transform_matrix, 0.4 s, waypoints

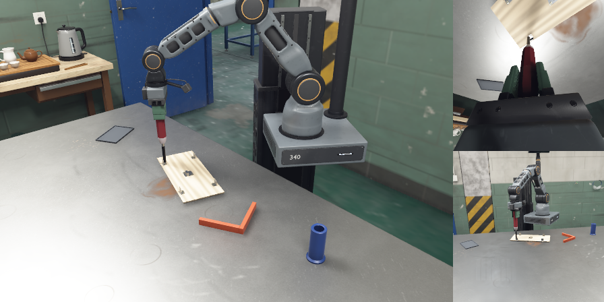R 49 -488 963, -1 0 -100, 100 -6 -1, 28. Base. Camera 1313 -375 1477, -88 8 -47, 9 100 -2
matrix: 0.058 0.998 -0.009 0.049 0.998 -0.058 0.005 -0.488 0.004 -0.009 -1.000 0.963; gripper: 0.028
base: 0.000 0.000 0.000

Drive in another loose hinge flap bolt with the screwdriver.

matrix: 0.057 0.998 -0.008 0.052 0.998 -0.057 0.006 -0.487 0.006 -0.009 -1.000 0.965; gripper: 0.000
